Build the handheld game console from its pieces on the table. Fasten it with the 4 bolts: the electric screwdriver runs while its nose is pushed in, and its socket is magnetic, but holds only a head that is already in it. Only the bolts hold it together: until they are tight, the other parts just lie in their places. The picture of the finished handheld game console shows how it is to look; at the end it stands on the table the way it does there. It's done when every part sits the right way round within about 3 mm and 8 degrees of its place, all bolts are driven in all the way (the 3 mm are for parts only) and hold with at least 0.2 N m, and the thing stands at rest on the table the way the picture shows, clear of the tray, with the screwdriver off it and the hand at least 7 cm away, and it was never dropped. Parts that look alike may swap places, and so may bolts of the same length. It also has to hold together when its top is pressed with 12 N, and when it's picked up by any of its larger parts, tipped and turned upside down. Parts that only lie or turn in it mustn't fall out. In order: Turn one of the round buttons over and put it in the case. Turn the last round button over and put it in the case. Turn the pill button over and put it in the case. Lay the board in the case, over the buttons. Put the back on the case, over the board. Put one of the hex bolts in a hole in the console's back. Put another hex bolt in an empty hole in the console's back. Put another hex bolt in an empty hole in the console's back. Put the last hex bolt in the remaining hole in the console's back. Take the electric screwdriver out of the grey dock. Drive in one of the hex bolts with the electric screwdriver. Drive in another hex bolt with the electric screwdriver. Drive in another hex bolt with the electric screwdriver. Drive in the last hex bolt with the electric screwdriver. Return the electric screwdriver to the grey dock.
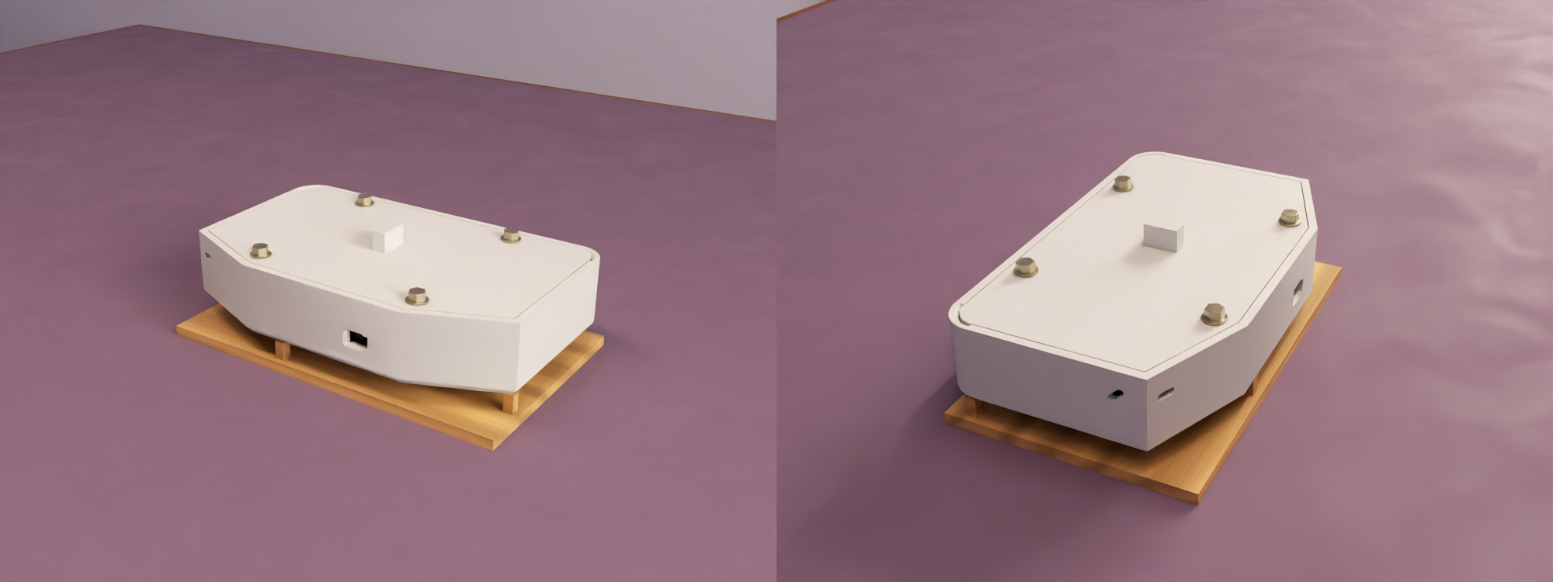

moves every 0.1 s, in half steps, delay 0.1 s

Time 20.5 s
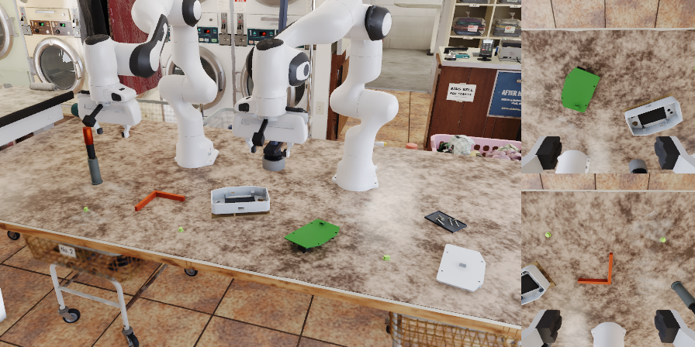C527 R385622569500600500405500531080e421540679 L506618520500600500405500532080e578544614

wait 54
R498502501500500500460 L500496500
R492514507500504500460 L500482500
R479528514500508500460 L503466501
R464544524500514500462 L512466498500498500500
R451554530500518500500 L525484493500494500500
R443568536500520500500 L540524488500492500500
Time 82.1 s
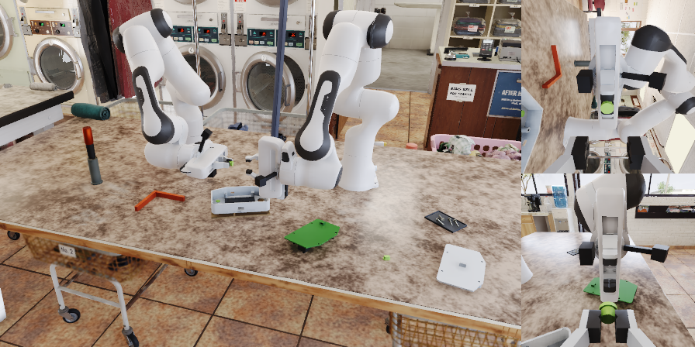C527 R477646566595500469469500405011e397556653 L489646561405501532499400501032e577548604

L474502516501500502500
L464502519501500504500
L463502515
L470502511
L477500508
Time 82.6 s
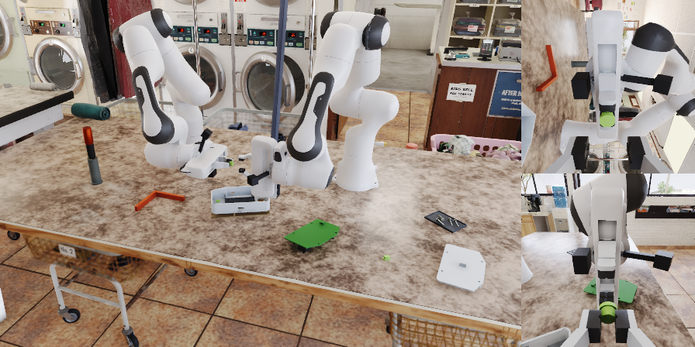C527 R477646566595500469469500405011e397556653 L482646565405499533501400500032e574550604

L484500504
L487498505
L492500503
hold
hold
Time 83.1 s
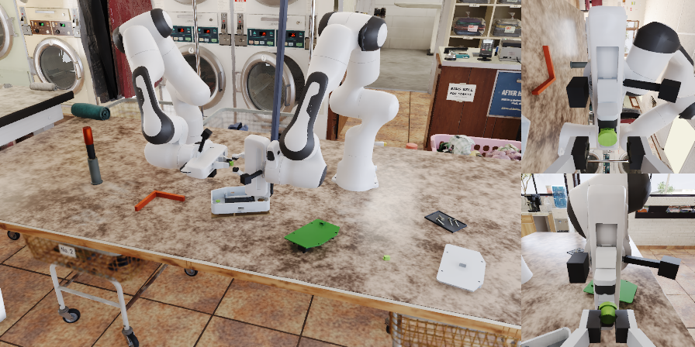C527 R477646566595500469469500405011e397556653 L478646566405499532501400500032e573550604

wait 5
L497500499
L495500498501500502493
L497500497
L499500498500500500500
L499500498500500500493
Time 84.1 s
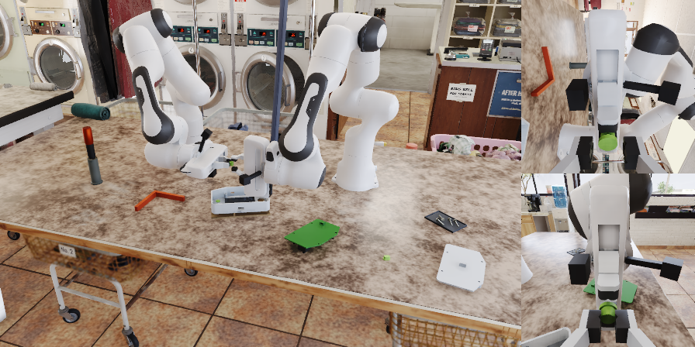C527 R477646566595500469469500405011e397556653 L478646565405499532501400500025e573550603

hold
L500500500500500500493
hold
L500500500500500500494
R500500500
L500500500500500500494
L500500500500500500504
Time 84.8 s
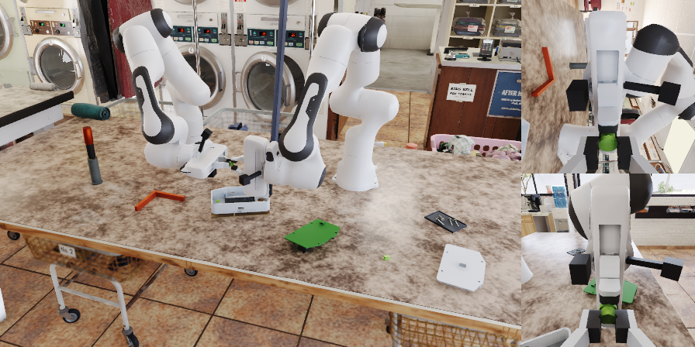C527 R477646566595500469469500405011e397556653 L477646565405499532501400500015e573550603

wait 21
R500500500500500500515
R500500500500500500511
hold
hold
hold
hold
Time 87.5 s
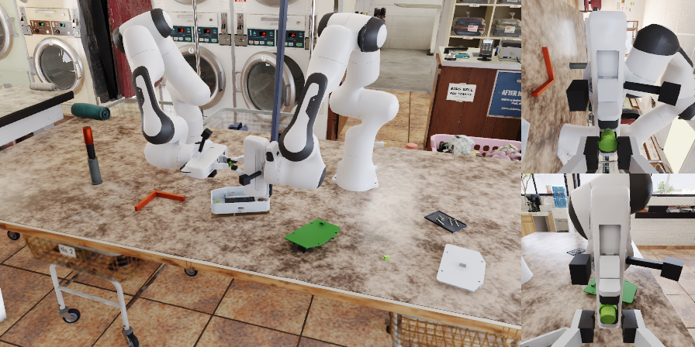C527 R477646566595500469469500405022e397556653 L477646565405499532501400500015e573550603

R494500502 L504500501
R483498506 L516498496
R471500508 L523498492497500499500
R464500511 L519500489494500496500
R452502515501500502500 L503500490486500490500
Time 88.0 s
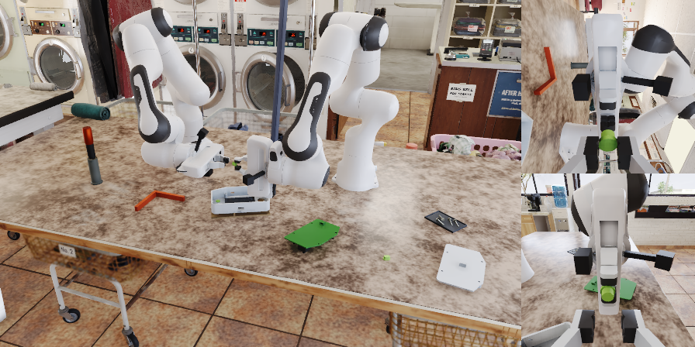C527 R471646568595500469469500405022e397555656 L481646564405500532500400502015e574549604

R435500519500500506500 L476500492476502485500
R418502515502500516500 L451498494467504480500
R410508505507498536500 L437500495458506473500
R406512493508498552500 L432498495450508467500
R404514486508496563500 L431502504447512466500
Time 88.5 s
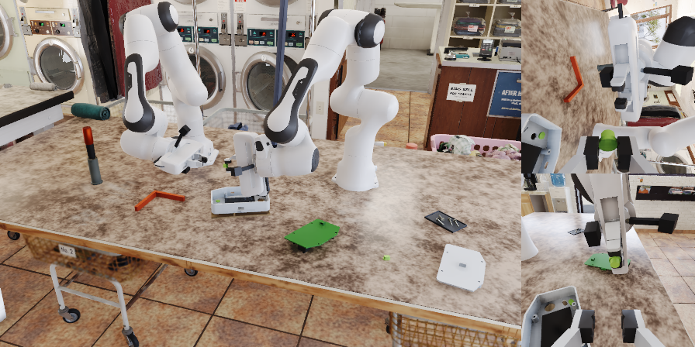C527 R453647570593519470470497405022e401549664 L471646562409525533484406529015e572548608

R403514484509496567500 L435506513447514464500
R408514482510494564500 L444514522449518463500
R412514481512494562500 L454518527449522463500
R407516483512494562500 L465524534450526463500
R402516482510492564500 L474526539454528461500
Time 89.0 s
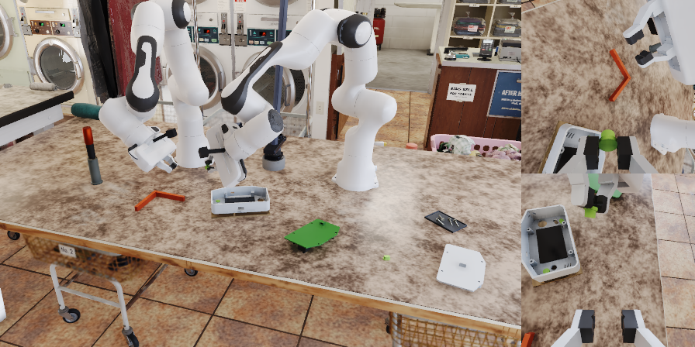C527 R426652566566572479479491403022e412544669 L456650567432570524468443575015e564549615

R405516483512490564500 L483530542456530461500e472504529
R410514486513490561500 L493534545460534461500
R409510484513490559500 L504540554464538460500
R414510484513492555500 L518548555468538458500
R427510486511492547500 L529554556472538457500
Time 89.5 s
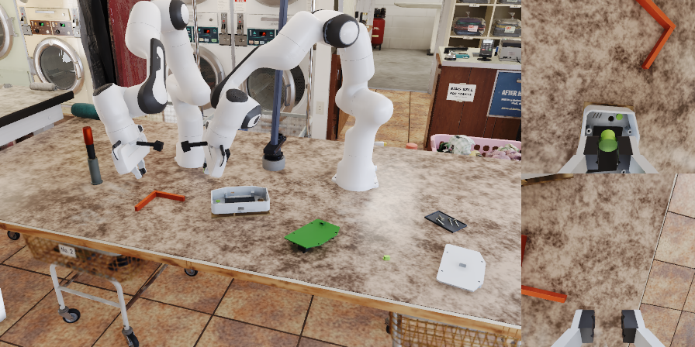C527 R401655562521598494492496400022e410545666 L456659580469594511483483597015e558550621

R441508489510494539500 L534556552477536459500
R459506492508496527500 L531554544483532466500
R475502494504496518500 L526554535488524472500
L515554524493516481500
R497500499 L508554516496510489500
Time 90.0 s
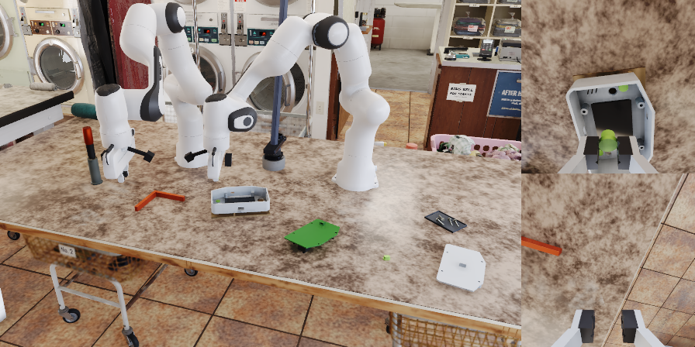C527 R391656561500600500497500400022e408547663 L463674590498600500506500600015e551553625

L505552509
L503548503499502498500
L502542499
L499528498
hold
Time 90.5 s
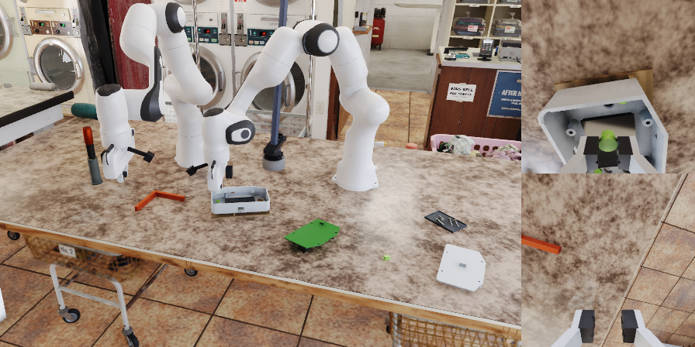C527 R391656561500600500497500400022e408547663 L464685591501600500509500600015e546558623

hold
L500500500
hold
hold
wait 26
L500504500
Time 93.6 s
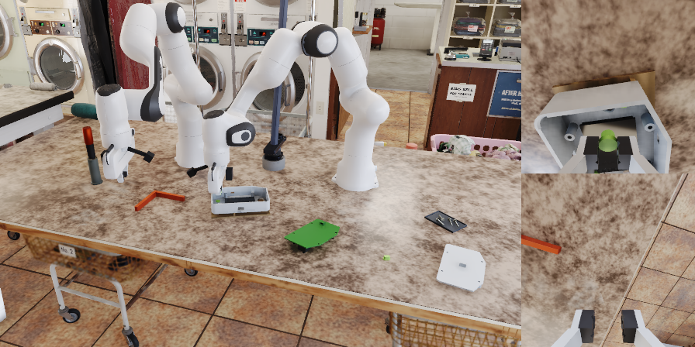C527 R391656561500600500497500400022e408547663 L463686591501600500509500600015e545558623

L501514502
L501524502503500501500e487512500
L500526500
L500524500
L501520502
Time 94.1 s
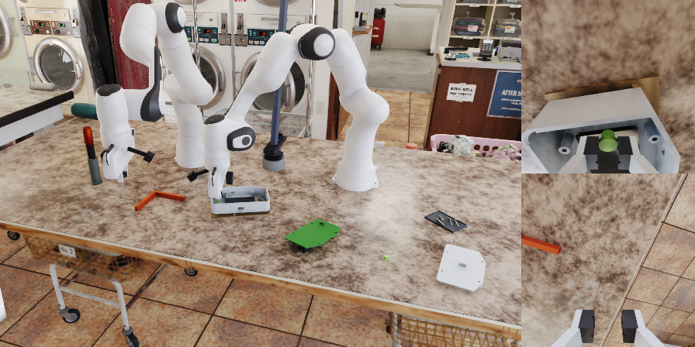C527 R391656561500600500497500400022e408547663 L464691591501600501509499600015e543560623

L500518500
L500518500
L500514500
L500510500
L499508498
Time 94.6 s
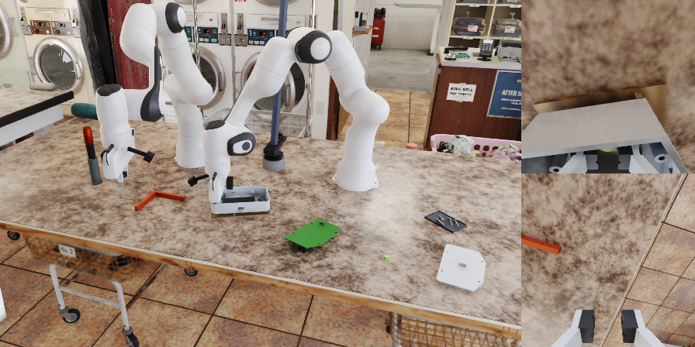C527 R391656561500600500497500400022e408547663 L463695592500600501509499600015e540563622

L499508498
hold
L500502500
hold
L500502500
hold
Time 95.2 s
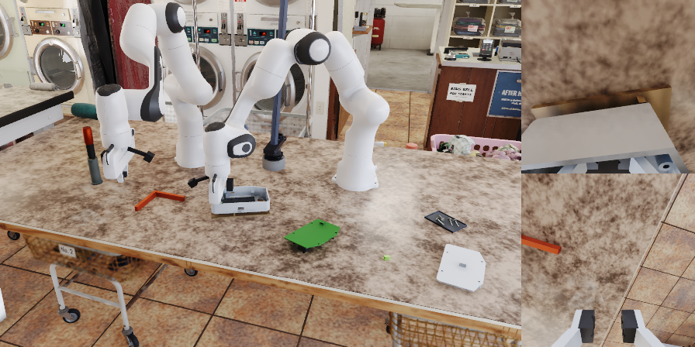C527 R391656561500600500497500400022e408547663 L463697591500600501509499600015e539564622

L500502500
L500502500
hold
L500502500
hold
hold
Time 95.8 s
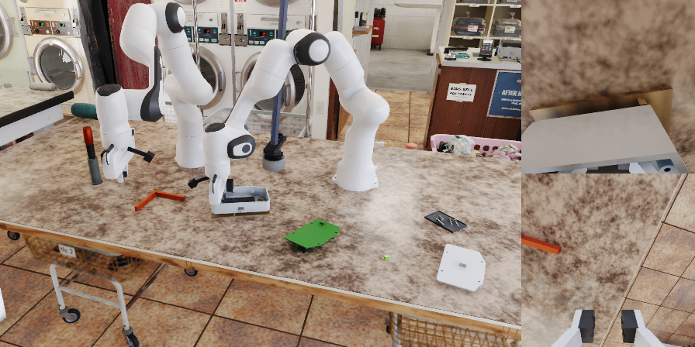C527 R391656561500600500497500400022e408547663 L463697591500600501509499600015e539564622

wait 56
L500500500500500500514
L500500500500500500504
hold
hold
hold
hold
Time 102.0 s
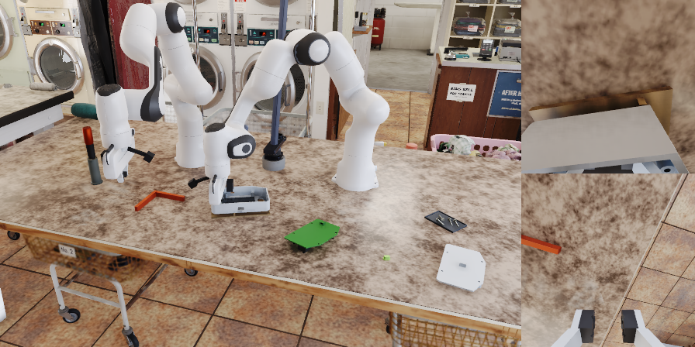C527 R391656561500600500497500400022e408547663 L463697592500600501509499600019e539564622

L500498500
L500494500
L499488498
L501484497
L501480497
L500474500
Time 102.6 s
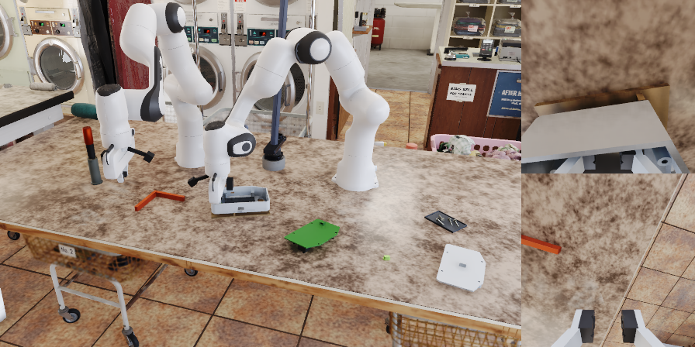C527 R391656561500600500497500400022e408547663 L464695591500600501509499600019e541563622

L500464500
L498450501
L504444492
L519450470
L539464443500496500500
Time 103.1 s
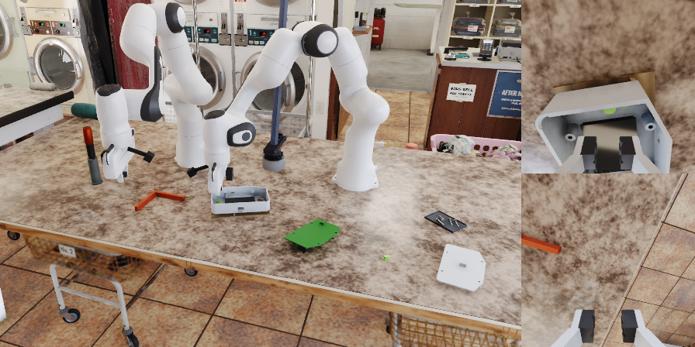C527 R391656561500600500497500400022e408547663 L464684591500600501509499600019e546557623

L556474425502494499500
L561480416502494499513
L562480412
L562482414499496498500
L567484414499494498500
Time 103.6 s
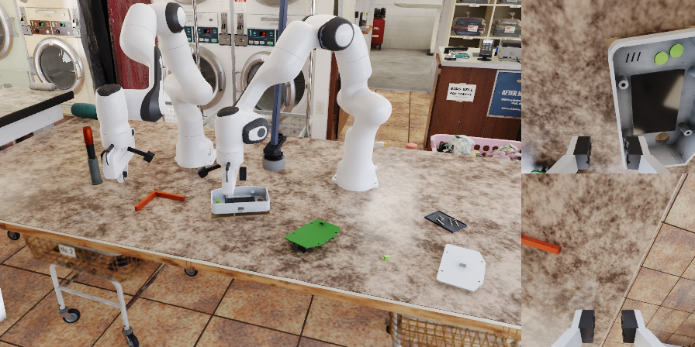C527 R391656561500600500497500400022e408547663 L479676569500600501505499600032e557552618

L574488416500494500500
L579488418500494500500
L580486422498494501500e526490491
L581486430500494500500
L583490436499494498500
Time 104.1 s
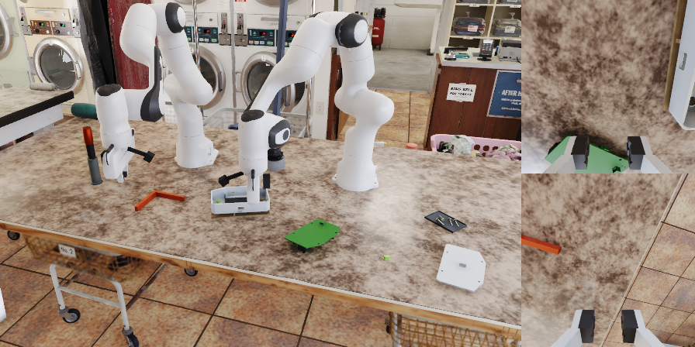C527 R391656561500600500497500400022e408547663 L497673549500600501500499600032e563550614

L585490440499494498500
L588492443500494500500
L594494447500494500500
L599498450500492500500
L602500453
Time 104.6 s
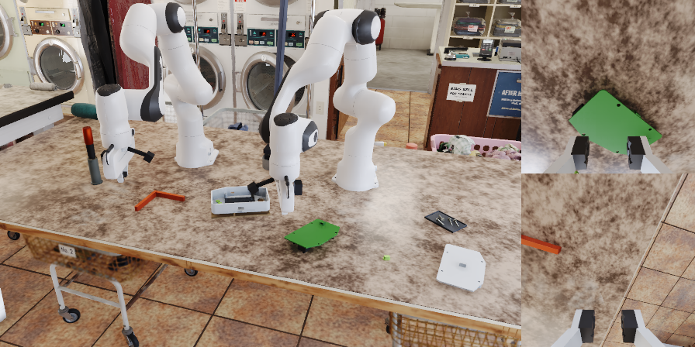C527 R391656561500600500497500400022e408547663 L523671532500600501495499600032e572547610

L605502454499494498500
L602498459497492499500
L602498463
L606500470500494500500
L606506477500494500500
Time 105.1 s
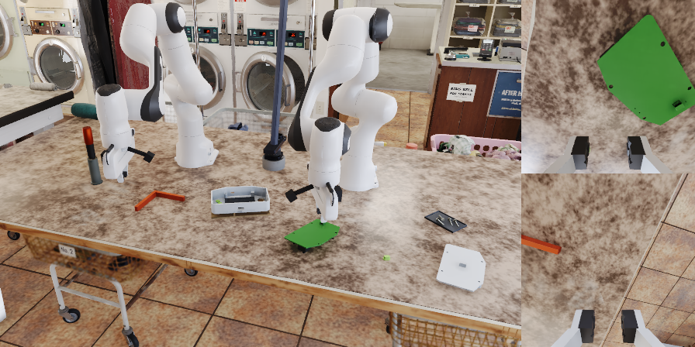C527 R391656561500600500497500400022e408547663 L550671521500600500490500599032e579546608

L603506484500492500500
L599508492500492500500
L604508492499494498500
L605514492499494498500
L595522493500494500500e506508481
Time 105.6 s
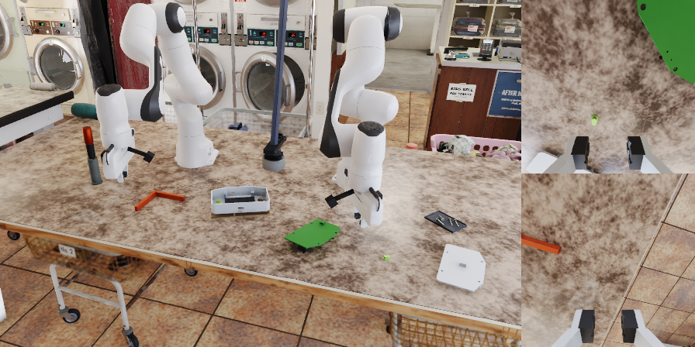C527 R391656561500600500497500400022e408547663 L578673518500600500484500599032e586546606

L578534498
L549546499499498498500
L526554501499498498500
L509546501
L504532501
